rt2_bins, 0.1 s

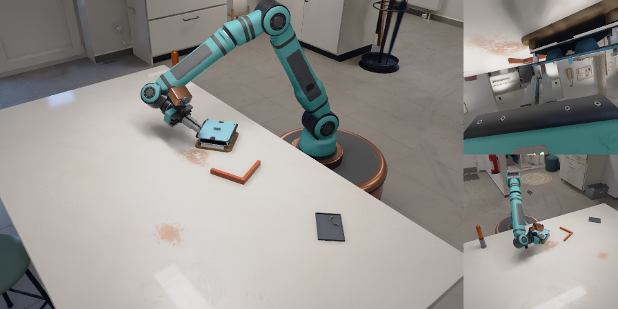R 693 229 840, -61 72 -32, -76 -65 0, 8. Base. Camera 948 1628 1691, -22 -79 -57, -96 27 0

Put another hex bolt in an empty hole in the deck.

0 128 128 127 129 128 128 255 128 128 128
